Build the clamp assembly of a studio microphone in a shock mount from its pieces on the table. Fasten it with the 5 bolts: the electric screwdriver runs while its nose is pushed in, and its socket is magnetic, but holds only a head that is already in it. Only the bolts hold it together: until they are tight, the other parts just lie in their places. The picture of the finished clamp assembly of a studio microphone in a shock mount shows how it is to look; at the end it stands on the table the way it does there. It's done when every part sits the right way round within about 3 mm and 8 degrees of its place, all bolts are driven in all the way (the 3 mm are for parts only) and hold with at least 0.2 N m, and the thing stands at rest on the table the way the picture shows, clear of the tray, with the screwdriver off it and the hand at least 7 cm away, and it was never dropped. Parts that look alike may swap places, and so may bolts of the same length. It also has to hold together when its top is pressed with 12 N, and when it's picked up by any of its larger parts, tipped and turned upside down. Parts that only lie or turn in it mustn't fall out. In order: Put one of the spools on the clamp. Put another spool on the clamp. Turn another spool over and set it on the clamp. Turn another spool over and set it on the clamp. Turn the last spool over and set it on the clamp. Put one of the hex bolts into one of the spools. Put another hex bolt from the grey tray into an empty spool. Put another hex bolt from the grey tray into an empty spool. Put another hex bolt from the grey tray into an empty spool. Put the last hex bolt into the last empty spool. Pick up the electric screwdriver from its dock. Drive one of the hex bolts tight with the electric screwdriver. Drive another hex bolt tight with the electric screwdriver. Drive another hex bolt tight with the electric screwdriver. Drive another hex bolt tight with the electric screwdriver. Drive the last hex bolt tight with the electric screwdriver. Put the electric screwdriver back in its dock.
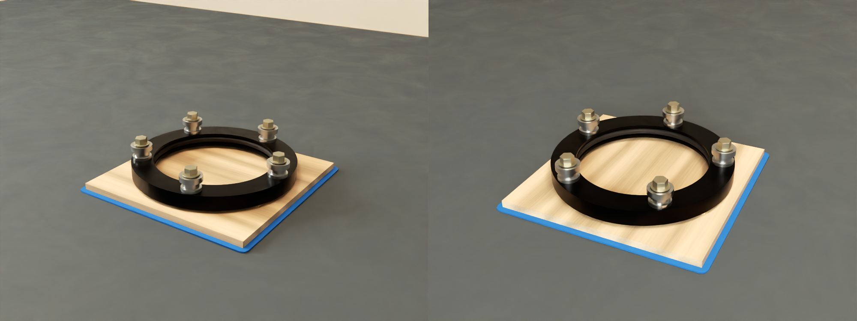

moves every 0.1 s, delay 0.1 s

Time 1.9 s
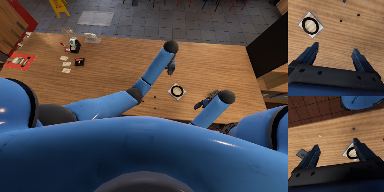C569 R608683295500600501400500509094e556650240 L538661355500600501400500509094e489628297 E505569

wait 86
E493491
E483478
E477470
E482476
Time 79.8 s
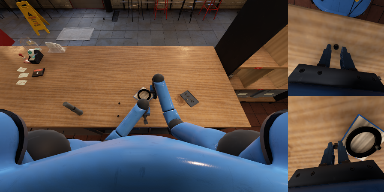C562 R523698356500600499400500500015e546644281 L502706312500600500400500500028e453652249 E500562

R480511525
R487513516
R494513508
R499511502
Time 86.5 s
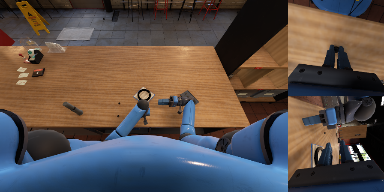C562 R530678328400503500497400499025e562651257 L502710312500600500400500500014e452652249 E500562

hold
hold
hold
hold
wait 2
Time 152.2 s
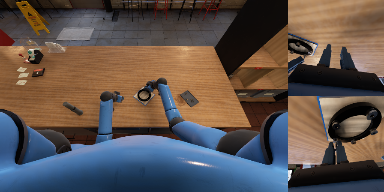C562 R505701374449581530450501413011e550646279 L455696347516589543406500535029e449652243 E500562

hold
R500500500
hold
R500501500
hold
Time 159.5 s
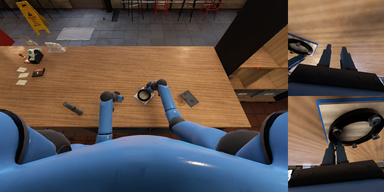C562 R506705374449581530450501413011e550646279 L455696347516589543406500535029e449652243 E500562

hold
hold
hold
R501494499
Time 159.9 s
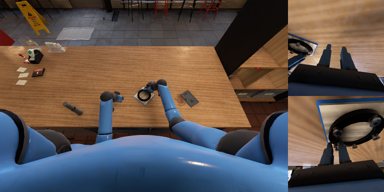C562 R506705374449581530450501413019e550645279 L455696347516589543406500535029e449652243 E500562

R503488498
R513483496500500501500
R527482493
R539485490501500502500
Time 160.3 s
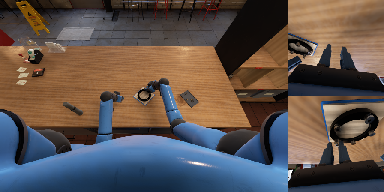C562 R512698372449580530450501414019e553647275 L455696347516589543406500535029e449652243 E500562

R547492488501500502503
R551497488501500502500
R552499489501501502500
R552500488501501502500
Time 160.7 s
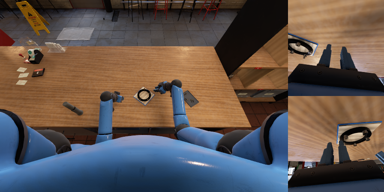C562 R533696367446578532449501414019e559649269 L455696347516589543406500535029e449652243 E500562

R552500488501500503503
R552500487501500503495
R551500487501501502500
R551500487501501502500
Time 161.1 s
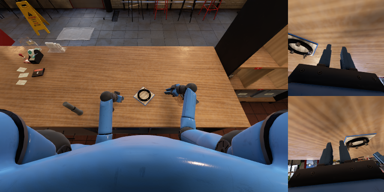C562 R556696361444575534448500414022e564650266 L455696347516589543406500535029e449652243 E500562

R552499487501500502505
R553499488501500502500
R552500487501500502500
R550502488501501502500
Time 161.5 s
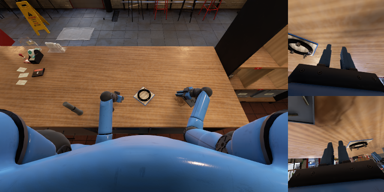C562 R579696355441572536448500414017e571648267 L455696347516589543406500535029e449652243 E500562

R547505488
R539511490500500501500
R528517493
R515518497500500500500
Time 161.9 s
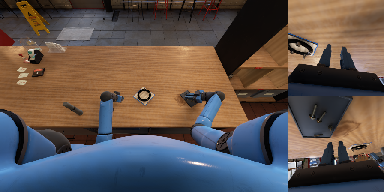C562 R596700351439570537448500415017e580646271 L455696347516589543406500535029e449652243 E500562

R506515499
R501510500
hold
hold
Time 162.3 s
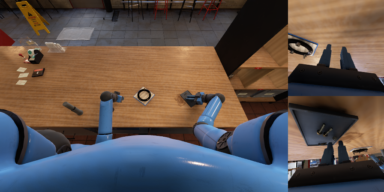C562 R598705351440571537448500415017e581645272 L455696347516589543406500535029e449652243 E500562

hold
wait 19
R499501500
R499503500
R499504500
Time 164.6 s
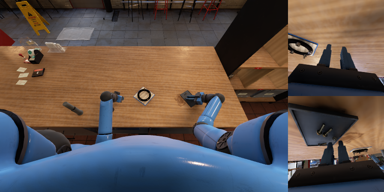C562 R598705351440571537448500415017e581645272 L455696347516589543406500535029e449652243 E500562

R500504501
R501503501
R501502502
R502501502
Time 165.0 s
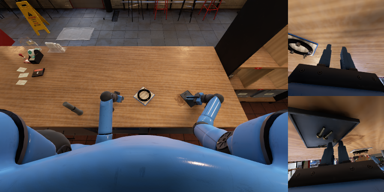C562 R598707351440571537448500415017e582644272 L455696347516589543406500535029e449652243 E500562

R501500502
R501500501
R501501501
hold
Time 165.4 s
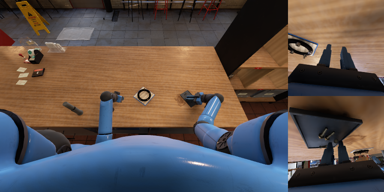C562 R598707352440571537448500415017e583644273 L455696347516589543406500535029e449652243 E500562

R500501500
R500502500
R500503500
R500502500
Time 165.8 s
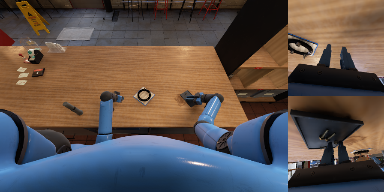C562 R598708352440571537448500415017e583644274 L455696347516589543406500535029e449652243 E500562

R500502500
hold
hold
hold
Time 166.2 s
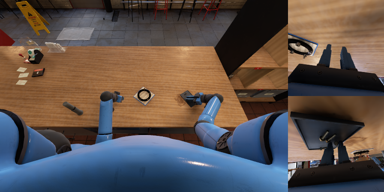C562 R599709352440571537448500415017e583643274 L455696347516589543406500535029e449652243 E500562

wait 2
R500501500500501500483
hold
R500501499500500500500
hold
R500501500
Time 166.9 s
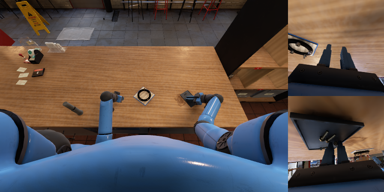C562 R599709352440570538447500415011e583644274 L455696347516589543406500535029e449652243 E500562

hold
hold
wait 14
R500496500499501500500
R499489500498502500500
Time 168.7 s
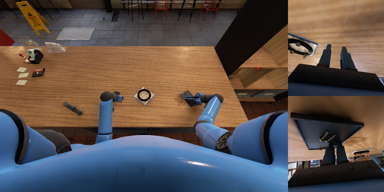C562 R599708352440571537447500415011e583644273 L455696347516589543406500535029e449652243 E500562

R496481500495506501500
R490474500491511503500
R481475501488514504500
R472479502487516505500
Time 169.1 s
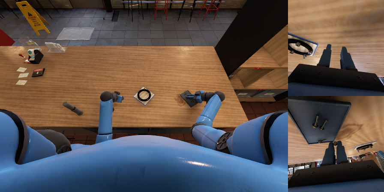C562 R594698352443574537435488425011e577647270 L455696347516589543406500535029e449652243 E500562

R466486503485518505500
R465493504485519505500
R466497504485519505500
R466499503484519505500
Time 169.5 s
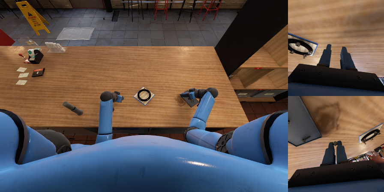C562 R579694354448578535419468451011e569649265 L455696347516589543406500535029e449652243 E500562

R467499503484519505500
R468499503484520506500
R470499503484520506500
R470500503484519505500
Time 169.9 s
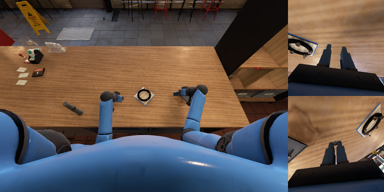C562 R565694355452582531413454486011e564650264 L455696347516589543406500535029e449652243 E500562

R469499504484519505500
R469499504484520505500
R470498504484520505500
R470498503484520505500
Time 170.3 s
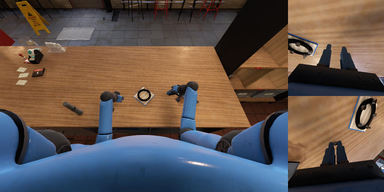C562 R551694357454585524418449524011e561650266 L455696347516589543406500535029e449652243 E500562

R470498503484520505500
R470499503484520505500
R469499504484520505500
R469499504483520505500
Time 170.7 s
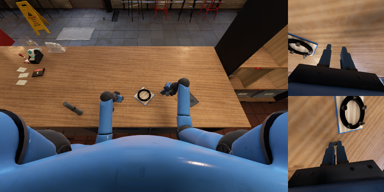C562 R538693359454587517434453559011e559649270 L455696347516589543406500535029e449652243 E500562

R469498504483520506500
R469498504484520506500
R468498505484520505500
R468499504484520505500
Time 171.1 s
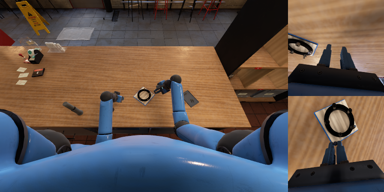C562 R524693361451586509460468586011e556647276 L455696347516589543406500535029e449652243 E500562

R467499505484520505500
R465499505484520505500
R464499505484520505500
R464500505485519505500
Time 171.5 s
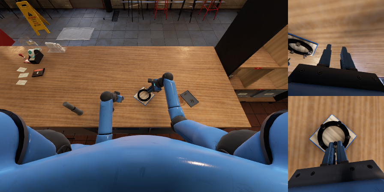C562 R509693363446584504490489599011e552644282 L455696347516589543406500535029e449652243 E500562

R465502505487517504500
R468504505488515504500
R475508504491512503500
R482512502493509502500
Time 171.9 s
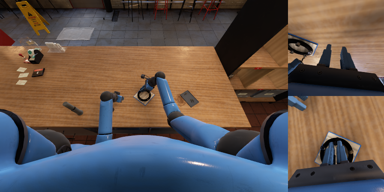C562 R495695365442582501513508599011e547641287 L455696347516589543406500535029e449652243 E500562

R490512501496505501500
R497510500
R500507500
hold
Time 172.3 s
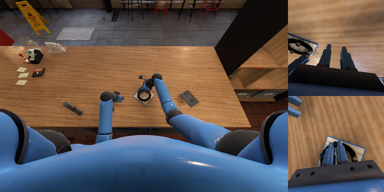C562 R492700365441581501517511598011e546640288 L455696347516589543406500535029e449652243 E500562

hold
hold
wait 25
R500500500501500501500
R500501500503500502500
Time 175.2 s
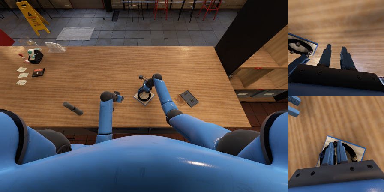C562 R492700366441581501517511598011e546641288 L455696347516589543406500535029e449652243 E500562

hold
R500501499
R500501500
hold
